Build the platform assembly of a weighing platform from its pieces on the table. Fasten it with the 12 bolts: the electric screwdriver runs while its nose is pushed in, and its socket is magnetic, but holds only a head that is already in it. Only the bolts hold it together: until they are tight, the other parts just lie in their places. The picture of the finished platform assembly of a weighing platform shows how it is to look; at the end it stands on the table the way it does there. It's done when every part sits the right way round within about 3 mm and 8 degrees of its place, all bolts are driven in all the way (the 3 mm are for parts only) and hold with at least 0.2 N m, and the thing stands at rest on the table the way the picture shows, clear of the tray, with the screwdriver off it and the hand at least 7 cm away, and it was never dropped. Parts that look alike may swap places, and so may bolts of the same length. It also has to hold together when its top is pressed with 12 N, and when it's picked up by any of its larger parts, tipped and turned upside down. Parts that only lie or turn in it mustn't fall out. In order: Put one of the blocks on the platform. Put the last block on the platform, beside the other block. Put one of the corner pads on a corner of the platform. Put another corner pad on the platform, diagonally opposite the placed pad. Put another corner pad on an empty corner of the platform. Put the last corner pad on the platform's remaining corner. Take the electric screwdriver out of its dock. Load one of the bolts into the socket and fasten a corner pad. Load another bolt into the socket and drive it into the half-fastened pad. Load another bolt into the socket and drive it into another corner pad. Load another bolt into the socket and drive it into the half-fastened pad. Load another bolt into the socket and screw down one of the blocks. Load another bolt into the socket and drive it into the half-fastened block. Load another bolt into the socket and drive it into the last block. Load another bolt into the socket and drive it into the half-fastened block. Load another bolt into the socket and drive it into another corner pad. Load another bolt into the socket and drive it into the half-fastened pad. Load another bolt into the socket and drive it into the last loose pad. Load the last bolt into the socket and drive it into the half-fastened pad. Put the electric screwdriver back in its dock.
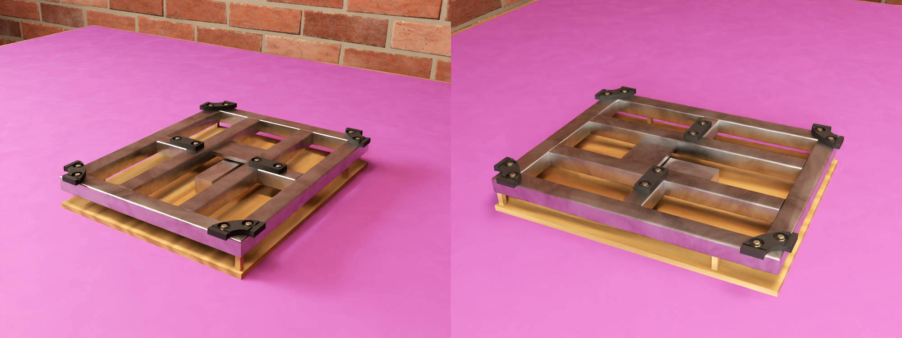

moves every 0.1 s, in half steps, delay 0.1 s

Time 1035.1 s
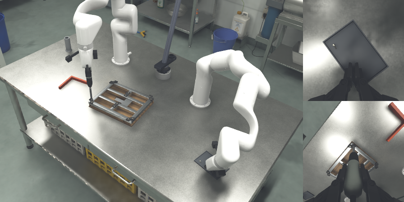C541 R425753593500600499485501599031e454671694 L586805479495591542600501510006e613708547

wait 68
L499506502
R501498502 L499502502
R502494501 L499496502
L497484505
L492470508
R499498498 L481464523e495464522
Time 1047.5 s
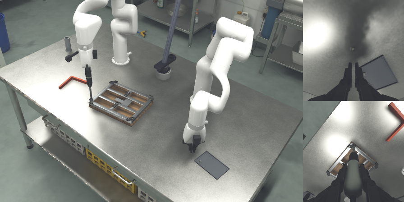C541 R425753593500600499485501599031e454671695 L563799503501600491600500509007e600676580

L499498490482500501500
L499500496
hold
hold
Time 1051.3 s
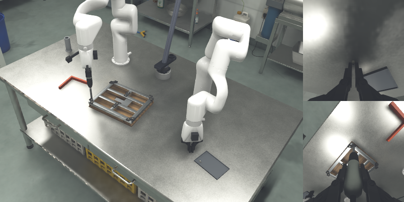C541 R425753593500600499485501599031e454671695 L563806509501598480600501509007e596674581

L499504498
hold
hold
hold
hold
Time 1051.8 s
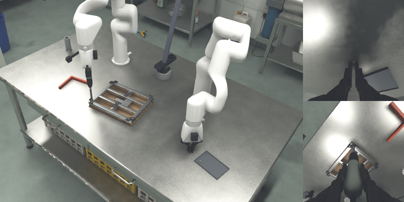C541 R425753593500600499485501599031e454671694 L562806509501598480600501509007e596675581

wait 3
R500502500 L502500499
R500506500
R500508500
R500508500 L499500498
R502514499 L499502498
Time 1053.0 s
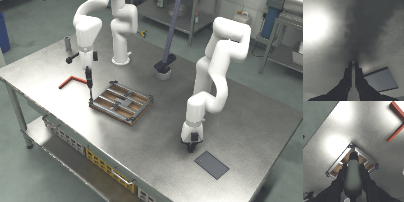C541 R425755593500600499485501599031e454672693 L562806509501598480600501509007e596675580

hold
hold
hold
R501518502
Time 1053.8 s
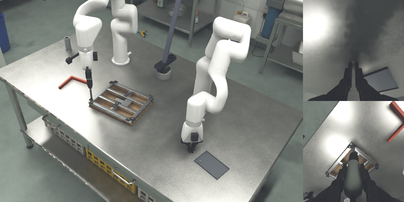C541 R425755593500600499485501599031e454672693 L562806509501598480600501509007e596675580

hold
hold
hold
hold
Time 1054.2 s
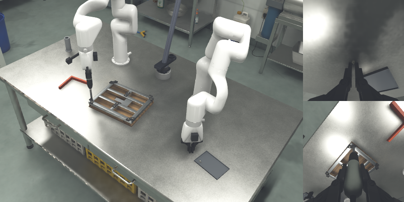C541 R425755593500600499485501599031e454672693 L562806509501598480600501509007e596675580

hold
R501518502
hold
hold
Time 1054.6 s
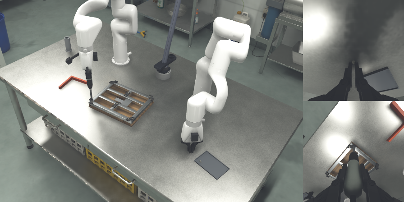C541 R425756593500600499485501599031e454672693 L562806509501598480600501509007e596675580

R501516502
hold
hold
hold
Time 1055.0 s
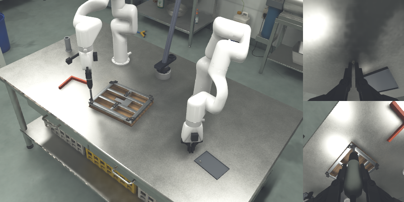C541 R425756593500600499485501599031e454672693 L562806509501598480600501509007e596675580

hold
hold
hold
hold
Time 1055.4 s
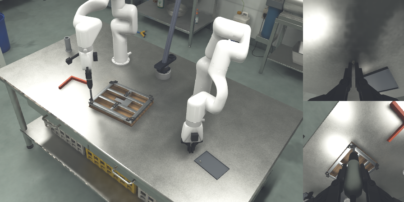C541 R425756593500600499485501599031e454672693 L562806509501598480600501509007e596675580

hold
R502514501
hold
hold
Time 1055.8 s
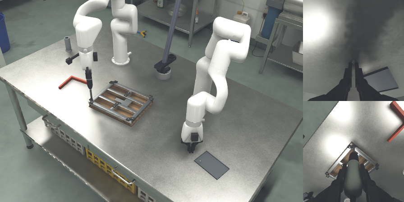C541 R425756593500600499485501599031e454672693 L562806509501598480600501509007e596675580

R501514502
hold
hold
hold
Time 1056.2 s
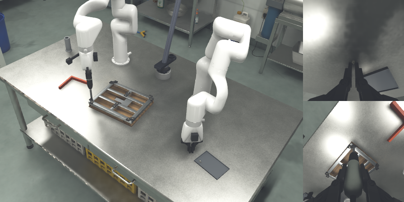C541 R425756593500600499485501599031e454672693 L562806509501598480600501509007e596675580

hold
hold
hold
hold
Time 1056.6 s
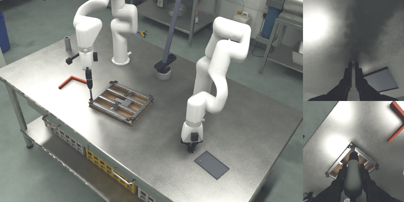C541 R425756593500600499485501599031e454672693 L562806509501598480600501509007e596675580

hold
hold
R502514501
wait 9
L499504498498500501495
hold
hold
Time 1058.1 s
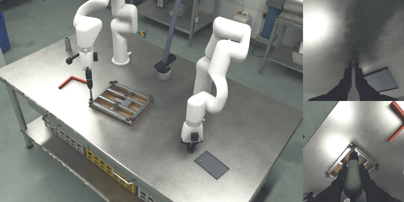C541 R425756593500600499485501599031e454672693 L562806509501598480600501509007e596675580

hold
hold
hold
hold
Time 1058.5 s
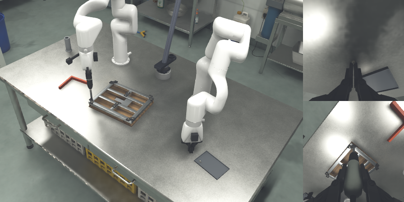C541 R425756593500600499485501599031e454672693 L562807508501598480600501509002e596675580

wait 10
L500502500
R501512502 L500500500
R501508502 L500494500
R501500502 L497482503502498501500e483490523
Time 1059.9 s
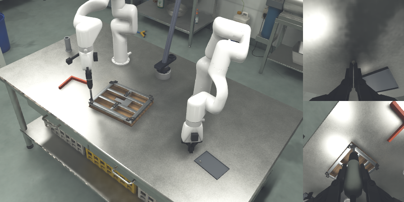C541 R425756593500600499485501599031e454672693 L562806508501598479600501509002e596675580

R502492501 L490472509505496505500
R501480502 L476470525514492513500e496488540
R501464502 L460472544524486523500e523494533
R500450500 L444472556532480529500
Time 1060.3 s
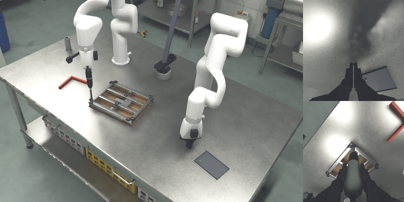C541 R425754593500600499485501599031e454671695 L559801512495599487599507515002e594672587

R498456501 L433474561540478533500
R500472500 L430478566544476534500
R499482498 L431484570548476533500
R500492500 L428490573551478530500
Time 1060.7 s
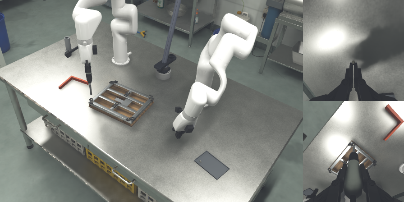C541 R425746593500600499485501599031e454671696 L544796526471595512591523536002e607675588

L427496571553478528500
L429502570554480525500
L431508570556482525500
L433512567555484521500e529566422
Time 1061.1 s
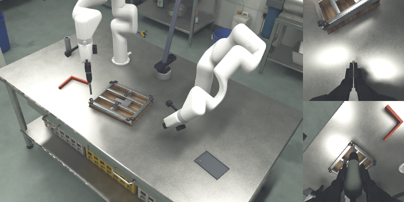C541 R425745593500600499485501599031e455671696 L529795541450576541579521558002e619684576

L435514567555486519500
L439512561550488516500
L451510550540492512500
L466506536527496507500
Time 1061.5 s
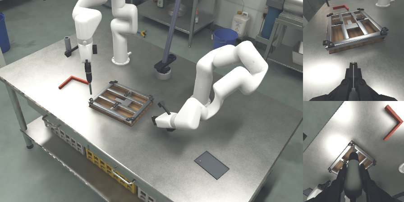C541 R425745593500600499485501599031e455671696 L515798555436548560571505571002e624700560

L482504517516496504500
L493504506
hold
L500500500
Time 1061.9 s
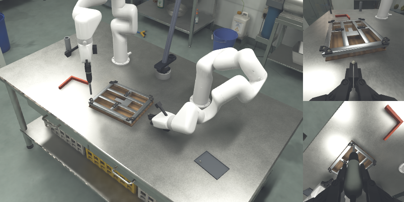C541 R425745593500600499485501599031e455671696 L511799559434540563569500572002e625708554

hold
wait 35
R508498498
R517496494500496500500
R537494484500492500500
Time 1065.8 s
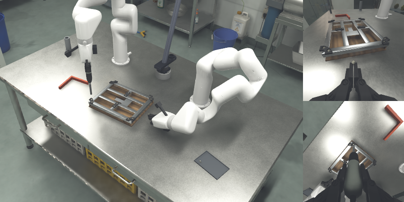C541 R425745593500600499485501599031e455671696 L512799559434540563569500572002e625707554

R554492478500488500500
R573490473500484500500
R577488472500482500500
R581488469500482500500
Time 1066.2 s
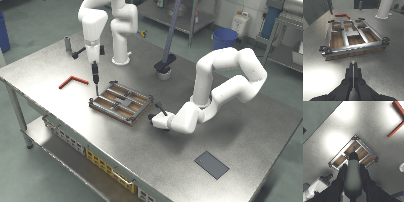C541 R437744589500600499476501597031e456671694 L512799559434540563569500572002e625707554

R583490470500482500500
R586492472500480500500
R587494469498480501500
R588496471500482500500
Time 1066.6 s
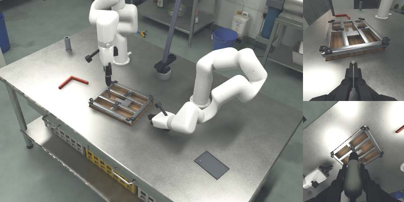C541 R455742582501600499463501593031e458673689 L512799559434540563569500572002e625707554

R586498472500482500500
R583498470500482500500
R583500470499482498500
R583504470499482498500
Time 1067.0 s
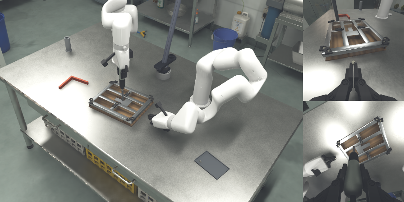C541 R474742576500600499450501587031e460675682 L512799559434540563569500572002e625707554

R585504468498480501500
R583508468500480500500
R581508469500482500500
R577508470500484500500
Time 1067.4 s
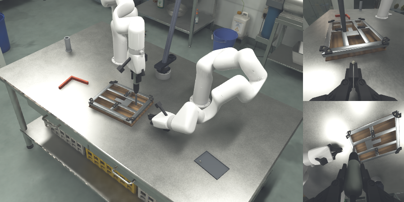C541 R492743569501600499438501578031e464681672 L512799559434540563569500572002e625707554

R578508474498484501500
R555506480498488501500
R530502488499494498500
R513498493499498498500
